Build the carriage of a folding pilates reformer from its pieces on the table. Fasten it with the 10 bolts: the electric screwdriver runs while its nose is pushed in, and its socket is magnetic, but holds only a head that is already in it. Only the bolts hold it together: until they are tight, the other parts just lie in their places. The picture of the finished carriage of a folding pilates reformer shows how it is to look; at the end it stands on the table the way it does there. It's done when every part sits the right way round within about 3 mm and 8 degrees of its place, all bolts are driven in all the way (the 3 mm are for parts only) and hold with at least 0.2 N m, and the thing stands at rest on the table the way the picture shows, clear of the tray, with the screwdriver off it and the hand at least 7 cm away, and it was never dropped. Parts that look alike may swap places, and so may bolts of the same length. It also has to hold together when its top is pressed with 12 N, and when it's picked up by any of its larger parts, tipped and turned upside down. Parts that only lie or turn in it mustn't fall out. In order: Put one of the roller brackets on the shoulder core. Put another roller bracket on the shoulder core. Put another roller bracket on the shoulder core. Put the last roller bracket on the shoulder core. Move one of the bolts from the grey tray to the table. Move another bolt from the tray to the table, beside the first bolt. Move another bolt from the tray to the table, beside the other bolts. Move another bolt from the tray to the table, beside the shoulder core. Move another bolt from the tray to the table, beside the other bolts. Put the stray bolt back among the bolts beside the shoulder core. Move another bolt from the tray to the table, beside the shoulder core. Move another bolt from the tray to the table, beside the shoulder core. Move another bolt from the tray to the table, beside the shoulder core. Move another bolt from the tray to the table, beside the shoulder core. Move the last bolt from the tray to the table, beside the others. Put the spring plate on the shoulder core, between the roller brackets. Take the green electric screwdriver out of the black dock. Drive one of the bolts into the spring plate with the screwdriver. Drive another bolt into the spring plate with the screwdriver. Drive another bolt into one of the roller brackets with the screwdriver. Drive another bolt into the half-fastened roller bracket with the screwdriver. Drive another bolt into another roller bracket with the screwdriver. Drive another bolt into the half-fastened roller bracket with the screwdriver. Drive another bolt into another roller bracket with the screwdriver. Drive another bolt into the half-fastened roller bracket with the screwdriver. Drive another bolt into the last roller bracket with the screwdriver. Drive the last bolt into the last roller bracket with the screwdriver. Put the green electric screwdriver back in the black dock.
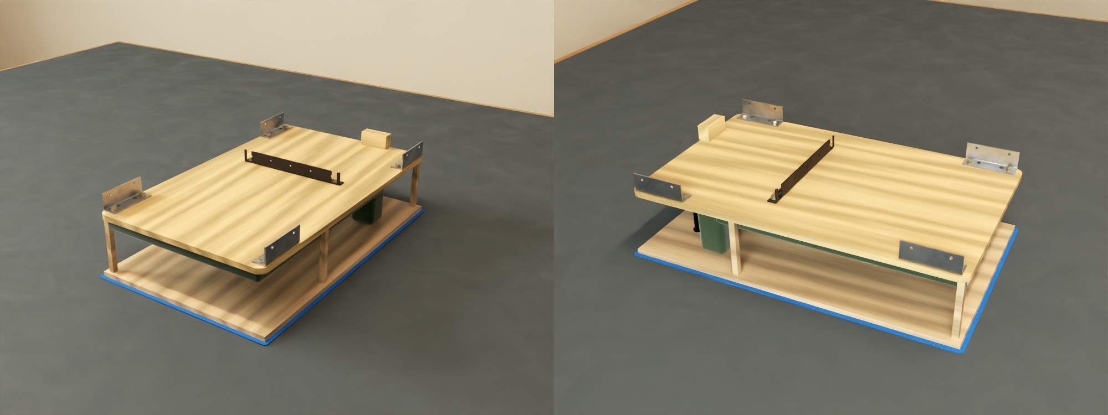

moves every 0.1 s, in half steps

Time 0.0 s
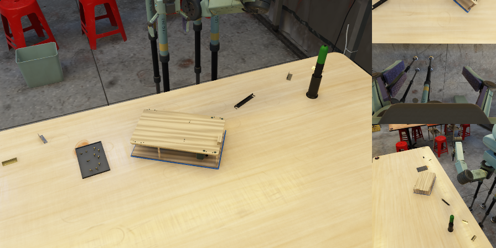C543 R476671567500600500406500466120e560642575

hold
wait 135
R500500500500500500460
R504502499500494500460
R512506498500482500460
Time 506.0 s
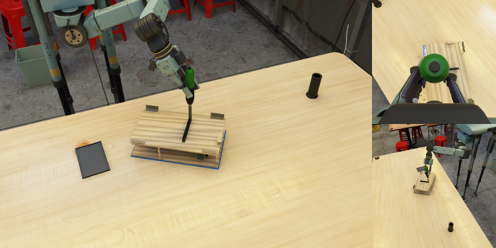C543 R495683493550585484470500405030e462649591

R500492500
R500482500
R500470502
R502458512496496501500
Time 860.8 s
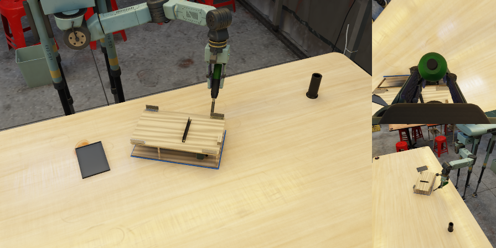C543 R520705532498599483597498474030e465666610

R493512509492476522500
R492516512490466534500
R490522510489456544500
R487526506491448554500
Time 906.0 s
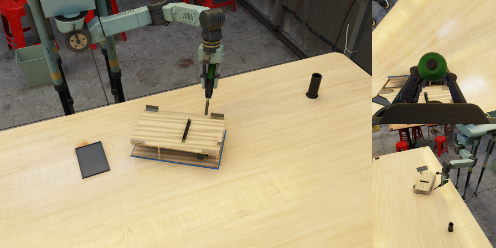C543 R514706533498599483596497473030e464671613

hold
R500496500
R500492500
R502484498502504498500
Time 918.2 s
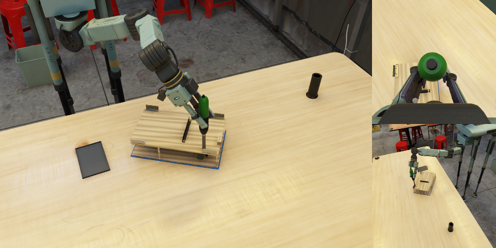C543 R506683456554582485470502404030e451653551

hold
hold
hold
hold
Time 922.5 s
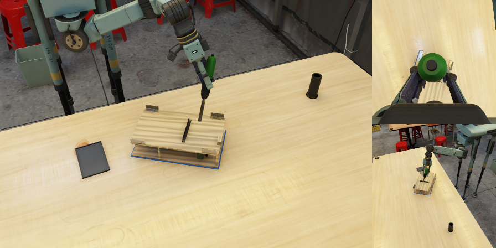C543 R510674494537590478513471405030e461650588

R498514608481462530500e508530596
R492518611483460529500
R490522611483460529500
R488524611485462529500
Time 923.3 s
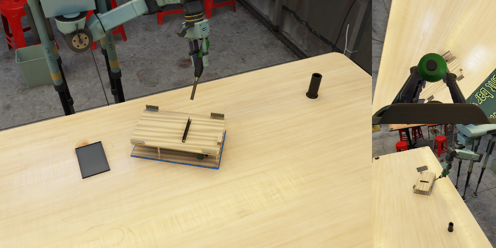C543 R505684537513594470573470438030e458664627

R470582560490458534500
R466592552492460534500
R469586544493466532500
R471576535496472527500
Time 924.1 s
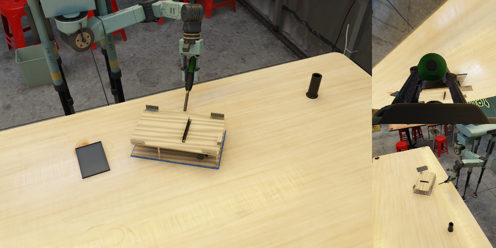C543 R495712551495593464596494473030e451683645

hold
hold
hold
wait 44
R500500498
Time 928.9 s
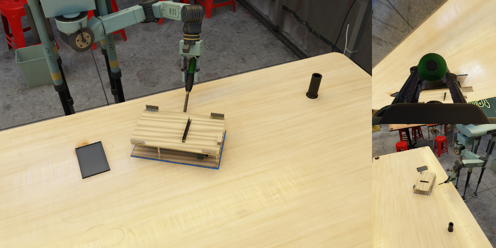C543 R496712551495593464596494473030e451683645

R499500494
R498500490
R498500488
R496502487
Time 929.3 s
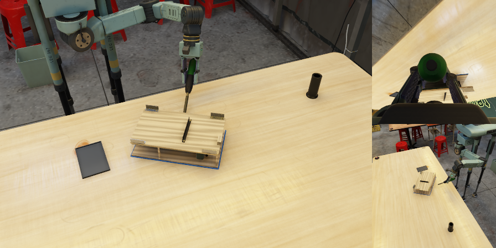C543 R495713549495593464596494473030e452683644

R495502485
R497502484
R498502486
R498500486
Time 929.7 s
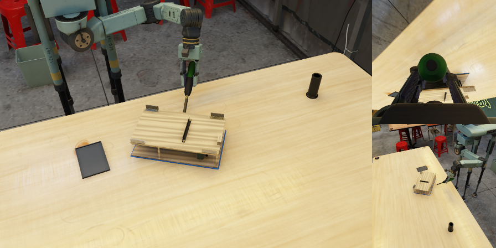C543 R495713546495593464596494473030e453684642

R495498483
R495496481
R495498481
R497498482
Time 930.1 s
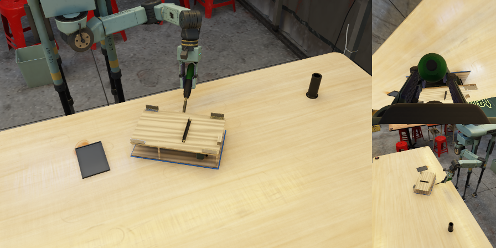C543 R494713542495593464596494473030e454683640

R497498482
R497498482
R497498484500498502500
R498500488501496506500
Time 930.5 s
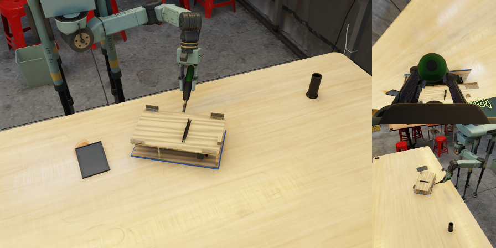C543 R493713538495593464596495473030e456682637

R497500492500492512500
R497502496502484522500
R500502500505480528500
R502500500507480529500
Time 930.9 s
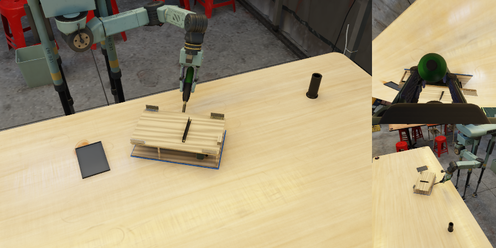C543 R493714538484592465598511484030e457682634

R502500500506484521500
R500502500
R500504500497502496500
R500504500493512483500
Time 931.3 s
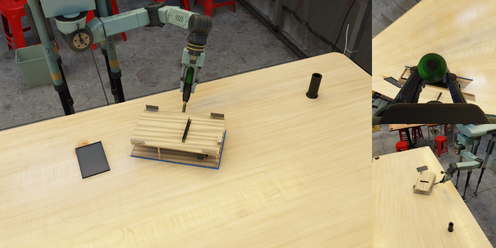C543 R493714538481592465598516487030e458682632

R502504500489518473500
R502506500488524466500
R502504500487528460500
R502504500488530455500
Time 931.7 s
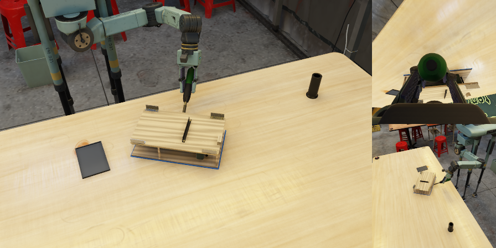C543 R493715538498591459595489470030e455686638

R500500498491530457500
R500498498493530457500
R497496496495530458500
R497496496498526462500
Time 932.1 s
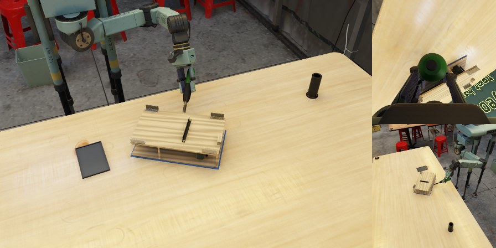C543 R493715538516587453579460453030e450689645

R495494495499520470500
R495496495498516478500
R497498496500510488500
hold
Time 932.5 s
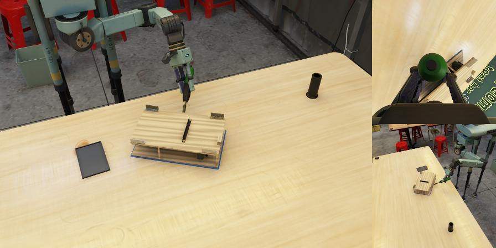C543 R493714537524584451568449447030e448691648

R499500496501500504500
R499502496502494512500
R499502496503488520500
R499502496502484526500
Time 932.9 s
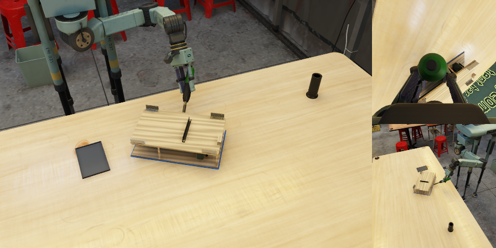C543 R493714537519586453575456450030e450689646

R497502496505480530500
R497502496505478532500
R497500496505478532500
R497500496505480528500
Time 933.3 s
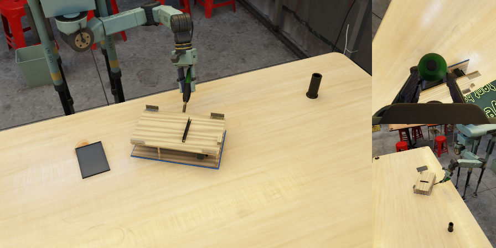C543 R493714537507591459589476461030e453686642

R498496498506484521500
R500492502507488515500
R502484502512490512500
R505476503518490509500
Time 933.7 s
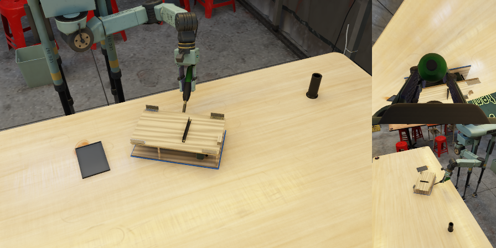C543 R493712537501594466594488467030e456682637

R506470501521490507500
R508468499523490506500
R508470497521492505500
R506478497514494502500
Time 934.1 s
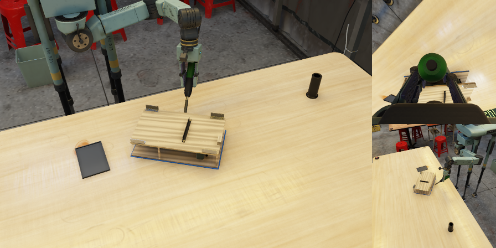C543 R495707537499598481596496472030e459671629

R504486499508496501500
hold
hold
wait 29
R500500500498502498500
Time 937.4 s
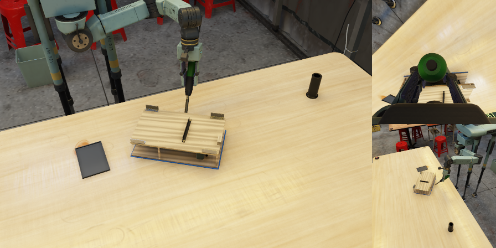C543 R495706537499599483596497473030e459669626

R500504502495508495500
R501508506490516488500
R499514508482526479500
R497518509476534468500
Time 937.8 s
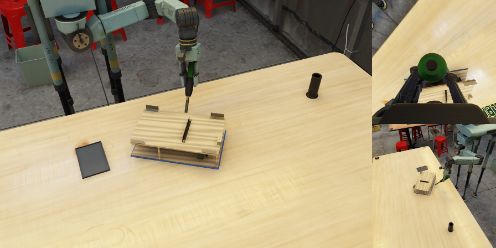C543 R495708538505597476592486464030e458673632

R495520507473542458500
R493518505472546452500
R490514504474542452500
R490512502479534457500
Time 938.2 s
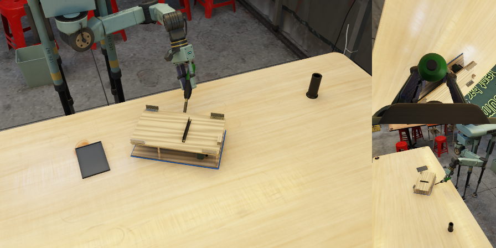C543 R494712539524586454568451445030e449687647

R492510499486528464500
R493506497490518475500
R497504494496508489500
R499504494497504496500
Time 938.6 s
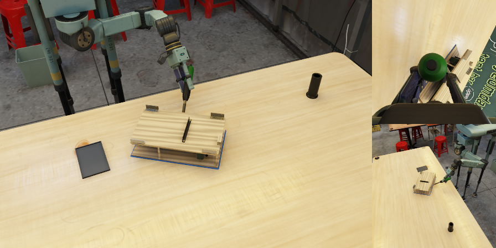C543 R493714538533576444549435441030e443696653

R499502494500500502500
R499502496499496506500
R502504498501490516500
R502506498502486526500
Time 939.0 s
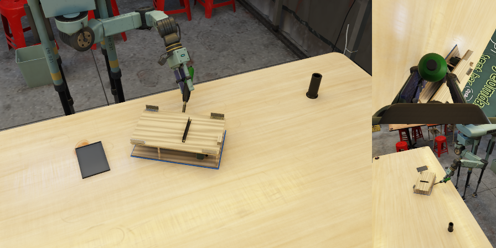C543 R493714537530577444553438443030e444696652

R504506499504480536500
R502506502507476539500
R502504502509472543500
R500502500511470543500
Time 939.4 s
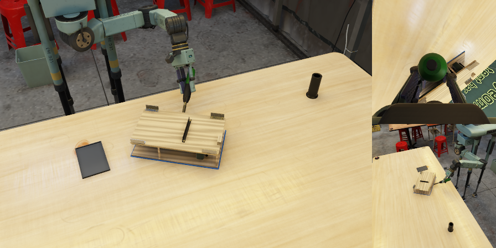C543 R493715538516585450577458452030e449692646

R498500500513468542500
R498498498513468540500
R497498496515470538500
R497496496514474532500
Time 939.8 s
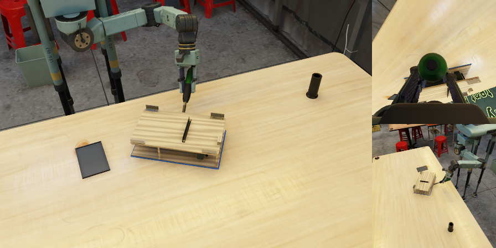C543 R493715537499591460594487468030e455686639

R497496496510480525500
R498498498509488515500
R500498498505494505500
R500500498502500498500
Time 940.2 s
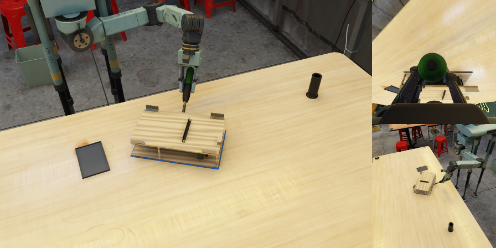C543 R493714537491593464597501478030e457683635

R502500498499506492500
R501500496497510484500
R500502498496516476500
R500502498493520471500
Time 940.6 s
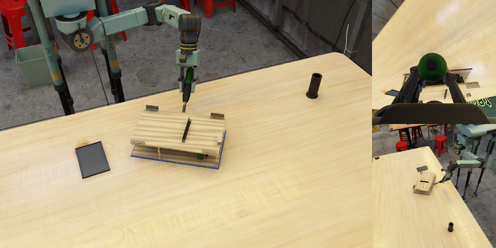C543 R493714537497593462595491471030e456683637

R500502500493522469500
R502500500495522468500
R502498500495520472500
R502496500498514478500
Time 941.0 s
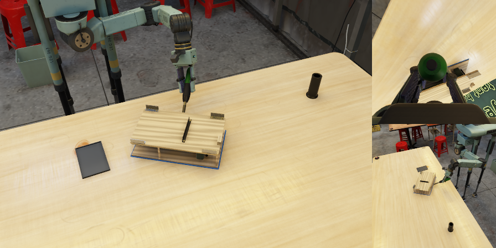C543 R493714537510590457586470458030e452686642

R501492504504506489500
R503488506511496502500
R507480505517486515500
R510474500524476524500
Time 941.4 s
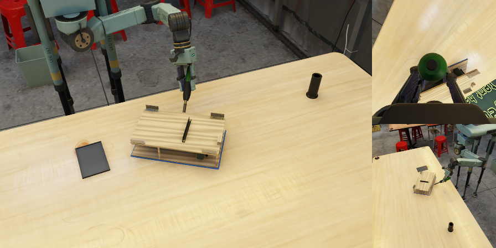C543 R494712538511592463586473458030e454682640

R509468494527472528500
R507470493526474524500
R505476495519480517500
R504484497512488508500
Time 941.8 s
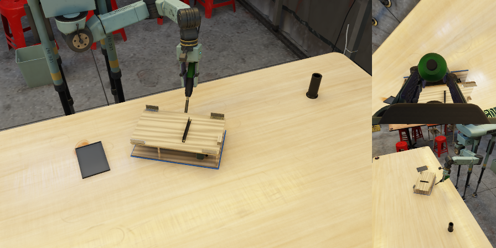C543 R495707537500598480595494470030e459670627

R502492500505496503500
hold
R500498500500500500500
hold
hold
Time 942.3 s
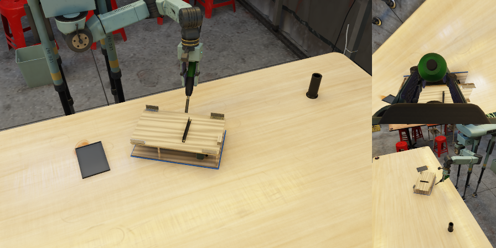C543 R495706537499599484596497473030e460669626

hold
hold
hold
hold
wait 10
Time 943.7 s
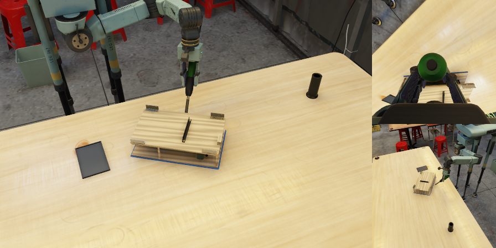C543 R495706537499599484596497473030e460669626

hold
hold
hold
hold
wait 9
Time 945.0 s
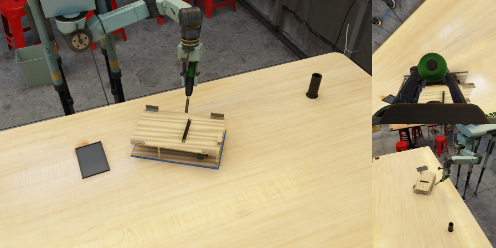C543 R495706537499599484596497473030e460669626

hold
hold
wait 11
R500500502
R500506502
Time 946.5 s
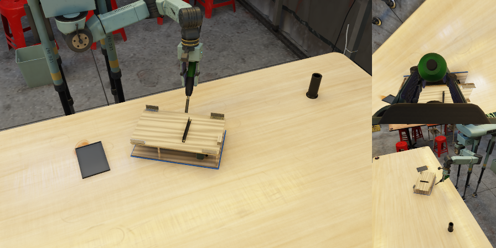C543 R495706537499599484596497473030e460669626

R500508502
R500506500
R500504500
hold
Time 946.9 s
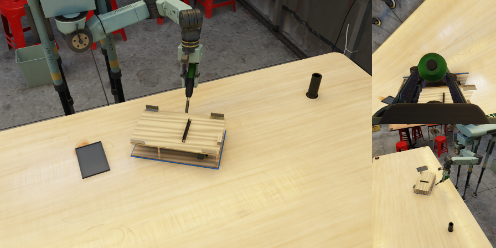C543 R496708537499599484596497473030e460670626

R500502500
R500504500
R500498500
hold
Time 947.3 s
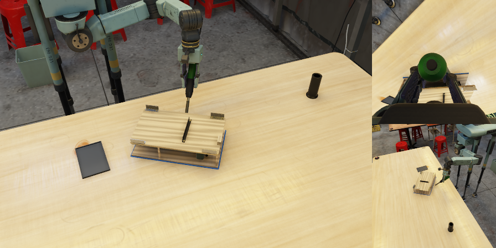C543 R496708537498599483596497473030e460670627

hold
hold
hold
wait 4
R500496502
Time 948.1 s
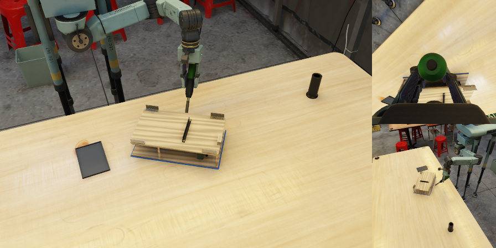C543 R496708537499599483596497473030e460670626

R502490500
R502482498
R506466497501506496500
R511450496501516492500
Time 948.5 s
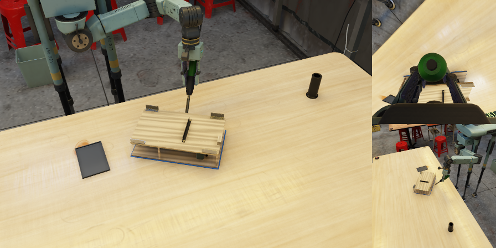C543 R497703536500599484595495470030e460668625

R521428490500526486500
R530414487501534480500
R536408476504544475500
R541412465506548473500
